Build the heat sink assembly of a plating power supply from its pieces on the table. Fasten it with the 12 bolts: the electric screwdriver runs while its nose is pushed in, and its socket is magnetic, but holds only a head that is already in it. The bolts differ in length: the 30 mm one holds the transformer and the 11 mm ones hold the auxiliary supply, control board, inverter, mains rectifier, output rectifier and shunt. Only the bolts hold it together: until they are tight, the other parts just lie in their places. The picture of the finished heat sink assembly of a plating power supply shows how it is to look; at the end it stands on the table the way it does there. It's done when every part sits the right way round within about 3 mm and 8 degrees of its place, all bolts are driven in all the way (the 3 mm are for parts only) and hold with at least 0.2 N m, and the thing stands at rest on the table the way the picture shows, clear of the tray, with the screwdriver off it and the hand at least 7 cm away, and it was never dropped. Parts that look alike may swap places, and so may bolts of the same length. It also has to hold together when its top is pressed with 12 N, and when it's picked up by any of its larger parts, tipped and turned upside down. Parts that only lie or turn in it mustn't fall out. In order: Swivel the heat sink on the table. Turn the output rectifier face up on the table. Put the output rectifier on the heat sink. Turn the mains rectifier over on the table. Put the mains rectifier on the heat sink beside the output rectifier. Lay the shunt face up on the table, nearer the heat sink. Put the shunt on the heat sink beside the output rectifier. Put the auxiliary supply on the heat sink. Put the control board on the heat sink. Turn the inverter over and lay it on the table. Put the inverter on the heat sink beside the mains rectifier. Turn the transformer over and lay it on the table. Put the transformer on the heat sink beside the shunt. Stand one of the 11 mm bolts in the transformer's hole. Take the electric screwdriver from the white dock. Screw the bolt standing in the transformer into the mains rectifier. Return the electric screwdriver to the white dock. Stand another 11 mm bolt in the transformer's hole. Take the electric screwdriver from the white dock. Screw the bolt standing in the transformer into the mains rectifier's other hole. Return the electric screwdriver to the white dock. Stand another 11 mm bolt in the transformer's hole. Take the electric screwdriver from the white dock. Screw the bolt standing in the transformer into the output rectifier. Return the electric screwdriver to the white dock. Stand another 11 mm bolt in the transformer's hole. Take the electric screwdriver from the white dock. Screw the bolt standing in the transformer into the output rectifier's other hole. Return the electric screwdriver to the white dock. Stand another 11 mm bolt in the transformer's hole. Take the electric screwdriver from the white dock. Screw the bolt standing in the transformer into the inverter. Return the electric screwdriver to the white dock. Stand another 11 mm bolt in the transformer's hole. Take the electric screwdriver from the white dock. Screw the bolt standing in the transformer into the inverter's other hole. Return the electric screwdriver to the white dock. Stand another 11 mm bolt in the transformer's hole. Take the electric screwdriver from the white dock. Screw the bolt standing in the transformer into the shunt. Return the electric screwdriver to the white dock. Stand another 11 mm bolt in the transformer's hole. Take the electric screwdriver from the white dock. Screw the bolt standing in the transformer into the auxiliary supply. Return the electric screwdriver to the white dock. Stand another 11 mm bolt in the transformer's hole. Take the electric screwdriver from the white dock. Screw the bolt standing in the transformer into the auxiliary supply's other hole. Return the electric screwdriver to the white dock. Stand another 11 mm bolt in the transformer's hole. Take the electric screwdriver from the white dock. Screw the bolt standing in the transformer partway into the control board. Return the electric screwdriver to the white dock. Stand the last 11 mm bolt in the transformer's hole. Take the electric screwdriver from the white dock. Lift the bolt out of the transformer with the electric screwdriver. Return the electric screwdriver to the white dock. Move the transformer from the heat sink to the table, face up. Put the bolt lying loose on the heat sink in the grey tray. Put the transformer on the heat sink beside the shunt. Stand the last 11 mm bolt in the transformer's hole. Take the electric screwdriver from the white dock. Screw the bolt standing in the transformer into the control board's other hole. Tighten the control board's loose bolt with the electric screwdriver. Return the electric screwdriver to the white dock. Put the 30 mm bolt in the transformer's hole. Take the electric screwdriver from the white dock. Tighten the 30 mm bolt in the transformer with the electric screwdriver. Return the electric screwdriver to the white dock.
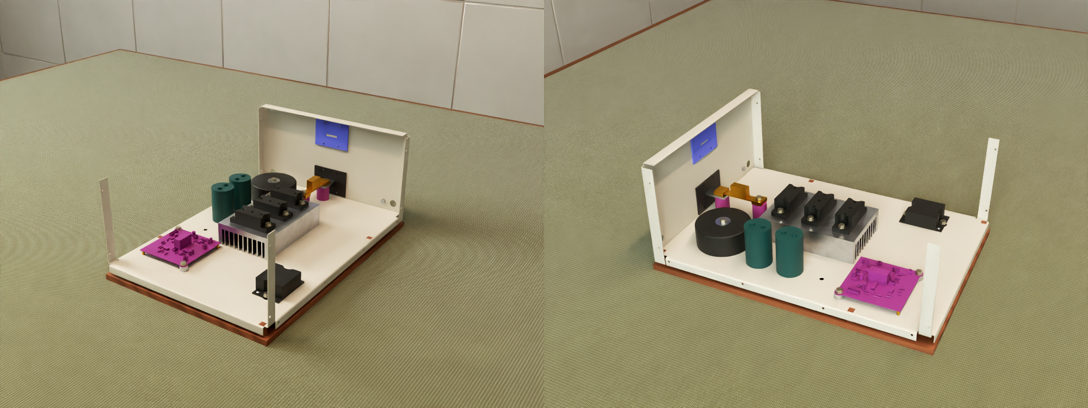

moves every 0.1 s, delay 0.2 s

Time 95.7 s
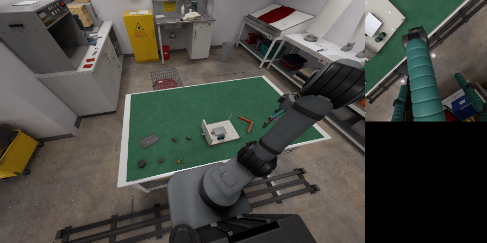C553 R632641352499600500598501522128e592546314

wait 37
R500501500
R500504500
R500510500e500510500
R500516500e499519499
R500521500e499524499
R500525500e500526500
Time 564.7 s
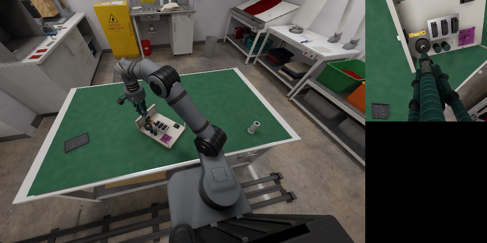C553 R440646380500600500600500497030e487564344

R536490492
R533503493
R525512495
R514512496
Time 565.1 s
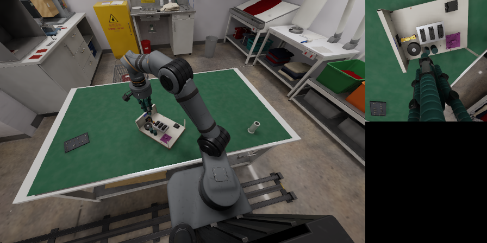C553 R452638377499600501600501496030e498556341

R506507498
R502502499
hold
hold
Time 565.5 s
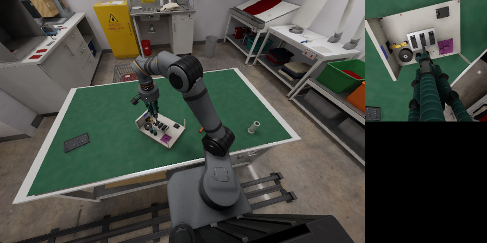C553 R459643375500600500600500496030e504554340

hold
hold
hold
hold
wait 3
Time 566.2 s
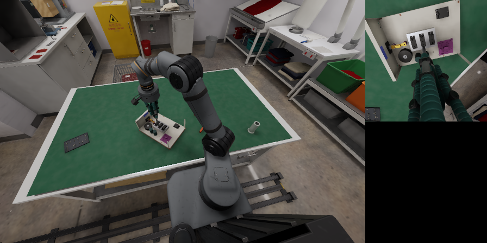C553 R459643375500600500600500496030e504554340

hold
hold
hold
hold
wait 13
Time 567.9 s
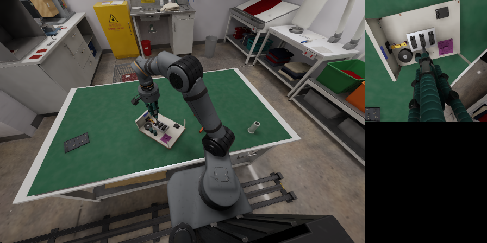C553 R459643375500600500600500496030e504554340

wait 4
R500500500
hold
R501501499
R501502499
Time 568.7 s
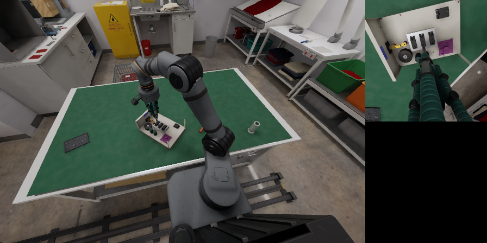C553 R459643375500600500600500496030e504554340

R502503499499500500500
R501503499
R501503499
hold
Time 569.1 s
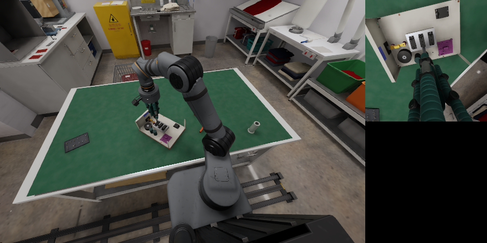C553 R460644375500600499600500496030e504554340

R500501499
hold
R500501500
hold
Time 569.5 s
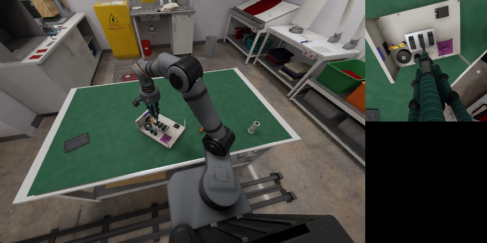C553 R460645375500600499600500496030e504554340

hold
R500500500
hold
R500501500
hold
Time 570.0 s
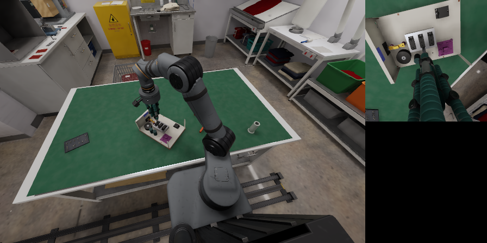C553 R460646375500600499600500496030e504555340

R500500499
R500499500
hold
hold
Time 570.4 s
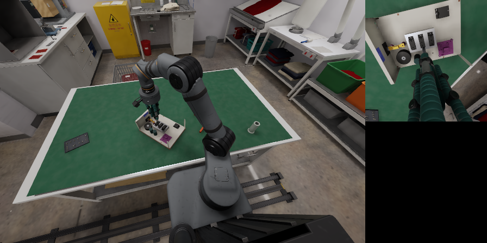C553 R460646375500600499600500496030e504555340

hold
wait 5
R501498499
R500497500
R499498502
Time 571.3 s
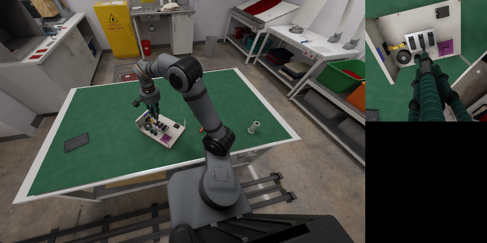C553 R460646375500600499600500496030e504555340

R499499503
hold
R500499500
hold
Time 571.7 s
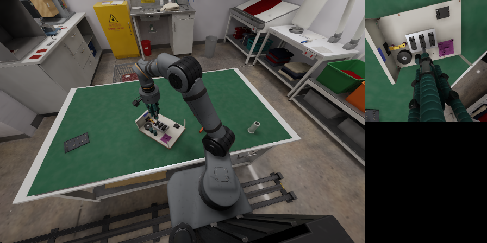C553 R460646376500600499600500496030e504555341

hold
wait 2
R500500500
hold
R500501500
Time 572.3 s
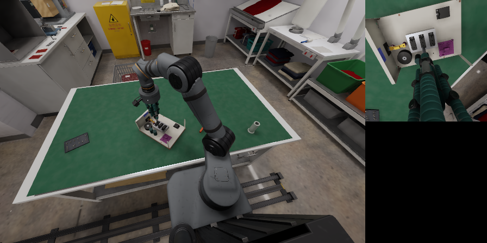C553 R460646376500600499600500496030e503555341

hold
R500499500
R500499500
hold
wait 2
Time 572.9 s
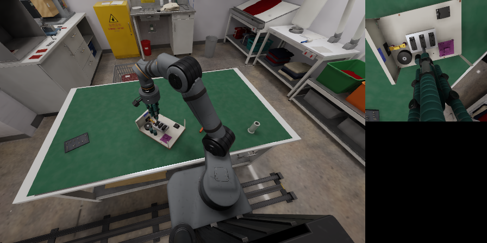C553 R460646376500600499600500496030e503555341

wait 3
R500498500
R500497500
hold
R501499499
hold
hold
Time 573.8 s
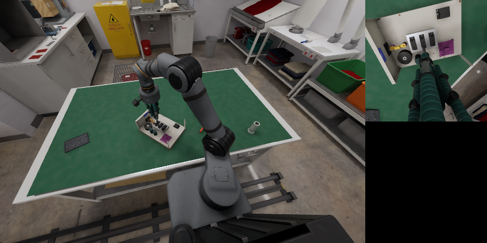C553 R460646376500600499600500496030e503555341

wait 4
R500500500
hold
R500500500
R500500500
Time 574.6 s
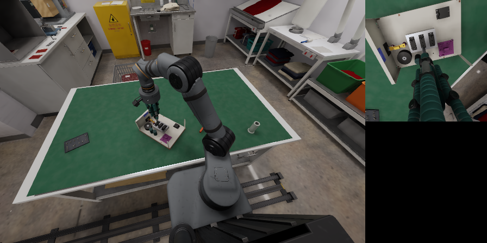C553 R460646376500600499600500496030e504555341

R500501500
hold
R500499500
hold
hold
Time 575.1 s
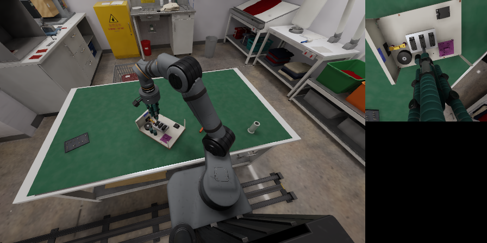C553 R460646376500600499600500496030e503555341

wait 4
R500498500
hold
R500498499
hold
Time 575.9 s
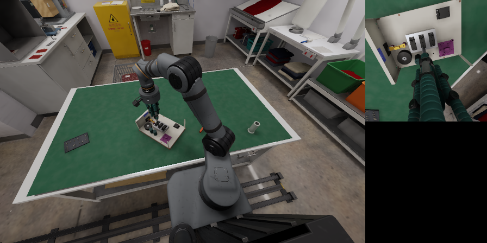C553 R460646376500600499600500496030e503555341

hold
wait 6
R500500500
R500501500
hold
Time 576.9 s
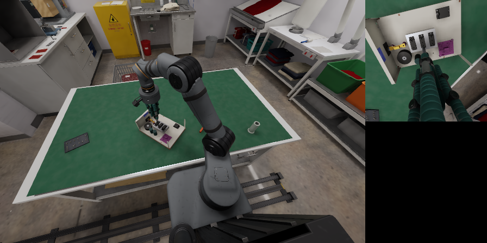C553 R460646375500600499600500496030e504555341

R500499500
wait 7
R500498500
R500497500
hold
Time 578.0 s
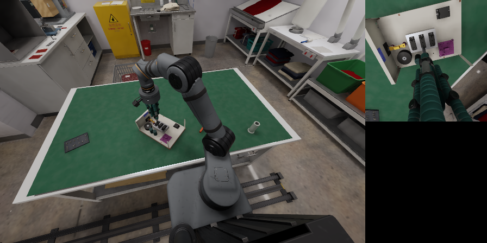C553 R460646375500600499600500496030e503555341

R500499501
hold
hold
hold
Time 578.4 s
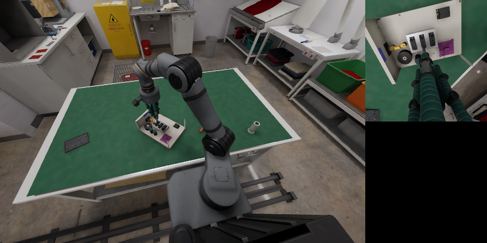C553 R460646376500600499600500496030e503555341

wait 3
R500500500
hold
R500500500
R500500500
R500501500
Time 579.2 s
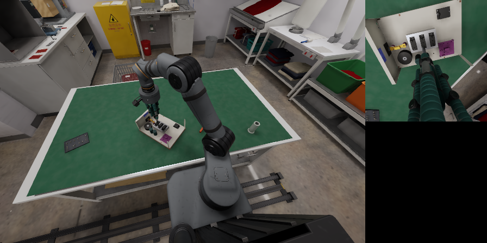C553 R459646376500600499600500496030e503555341

hold
R500499500
hold
hold
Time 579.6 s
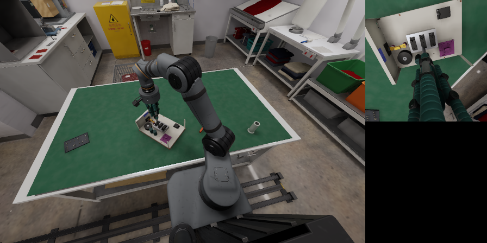C553 R459646376500600499600500496030e503555341

hold
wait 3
R500498500
R500497499
R501498499
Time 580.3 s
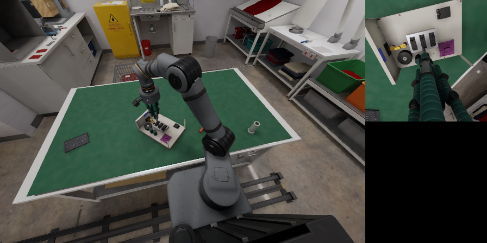C553 R459646376500600499600500496030e503555341

hold
R501499500
hold
hold
hold
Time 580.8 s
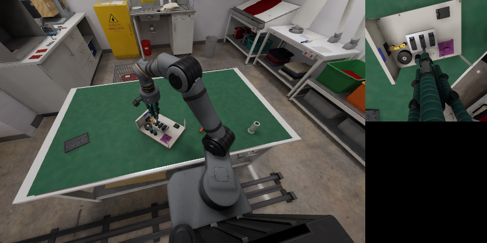C553 R460646376500600499600500496030e503555341

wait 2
R500500500
hold
R500500500
R500500499
R500500499
R500501500
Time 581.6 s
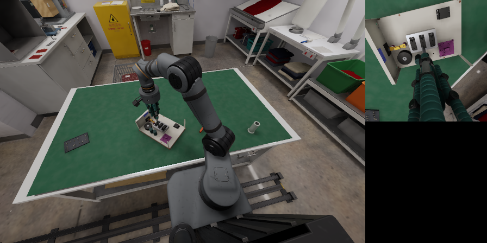C553 R460646376500600499600500496030e503555341

hold
R500499500
hold
hold
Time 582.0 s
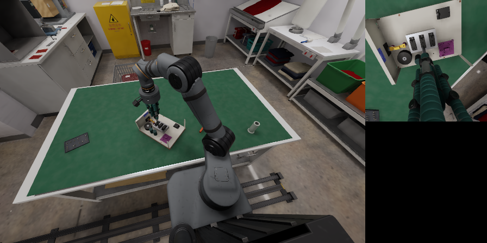C553 R460646376500600499600500496030e503555341

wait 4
R500498500
R500497500
R500497499
R499498499
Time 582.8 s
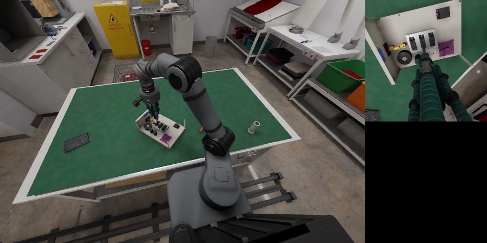C553 R460646376500600499600500496030e503555341

R499499499
hold
hold
hold
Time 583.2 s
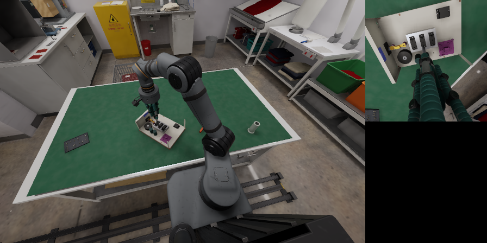C553 R459646375500600499600500496030e503555341

hold
R500500499
hold
R500500500
R500500501
R500501500
hold
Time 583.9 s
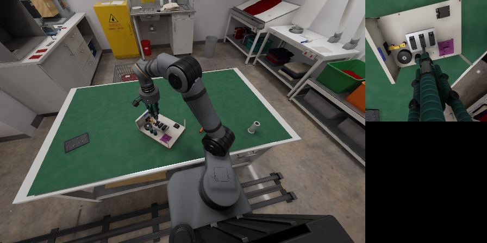C553 R459646375500600499600500496030e503555341

R500499500
R500499500
hold
hold
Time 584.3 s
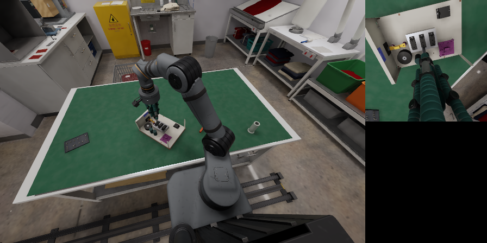C553 R459646375500600499600500496030e503555341

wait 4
R500498500
R501497500
R502498500
R502499499
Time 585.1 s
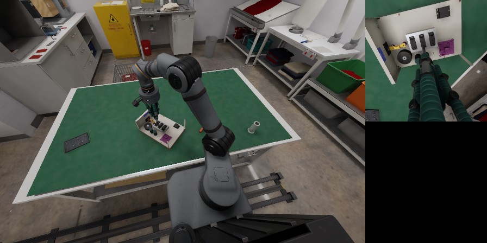C553 R459646375500600499600500496030e503555341

hold
hold
hold
hold
hold
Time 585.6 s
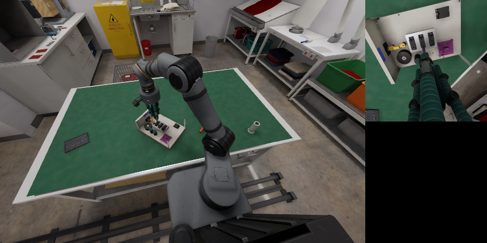C553 R460646375500600499600500496030e504555340

hold
R500500500
R500501500
hold
R500500500
R500499500
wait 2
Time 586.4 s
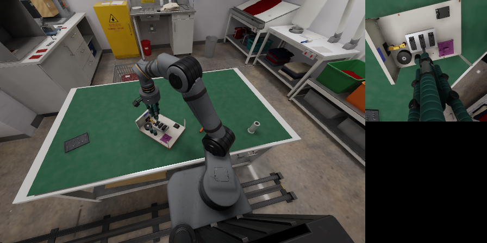C553 R460646375500600499600500496030e503555341

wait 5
R500498500
hold
R501498501
hold
R500499501
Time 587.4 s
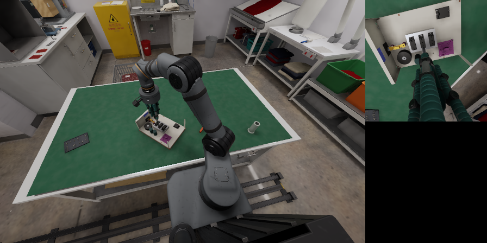C553 R460646375500600499600500496030e504555341

hold
hold
hold
hold
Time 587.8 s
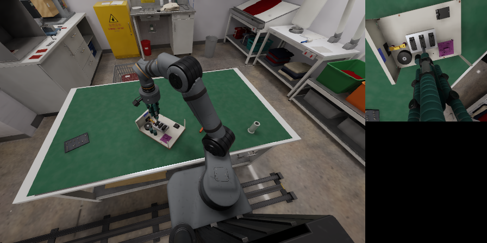C553 R460646376500600499600500496030e504555341

hold
R500500500
hold
R501501500
hold
R500499500
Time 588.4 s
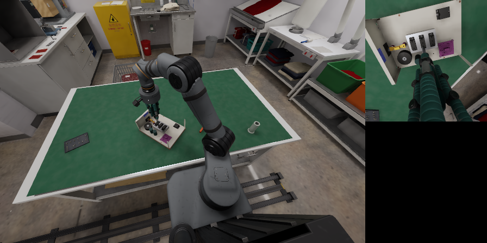C553 R460646376500600499600500496030e503555341

R500499500
hold
hold
hold
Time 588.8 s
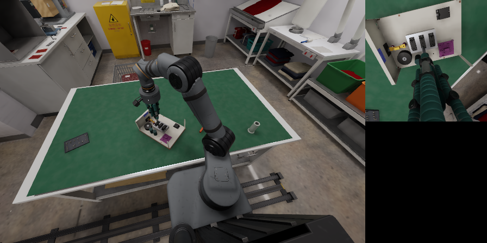C553 R460646376500600499600500496030e504555341

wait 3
R500497500
R499497500
R498498499
hold
R499499499
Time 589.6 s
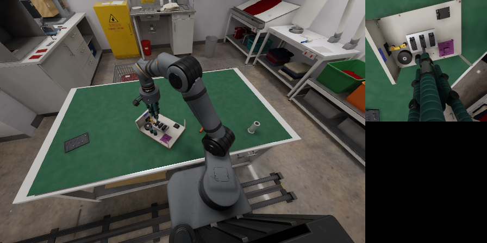C553 R460646376500600499600500496030e503555341

hold
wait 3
R500500500
hold
R500500500
